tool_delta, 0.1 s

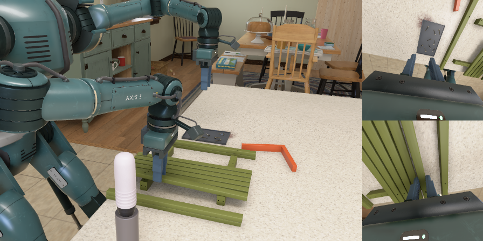R -41 403 679, -5 100 2, -28 1 -96, 17. L 87 281 1044, 0 100 0, -29 0 -96, 34. Base. Camera 452, 1 36 93, 100 -2 0

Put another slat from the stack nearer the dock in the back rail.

R500498501500499501483 L500500500 B500500500
